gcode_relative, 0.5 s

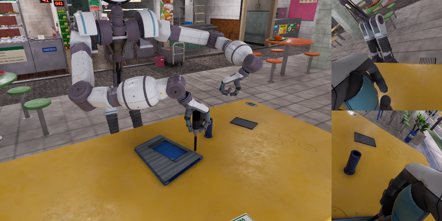R 720 167 923, 1 -5 -100, 18 98 -4, 23, tips 20 30 153, 32 71 154, 8 75 154. L 480 559 932, 0 0 -100, 71 71 0, 0, tips 24 -44 133, 27 -73 135, 9 -54 92. Base. Camera 1529 -368 1458, -83 38 -42, 43 90 -3

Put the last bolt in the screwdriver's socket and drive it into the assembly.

T1 G91 G1 X-0.7 Y-1.3 Z-3.4 A0.0 B0.0 C0.0 S8.0
T1 M100 (thumb) -1.0 -0.8 0.9
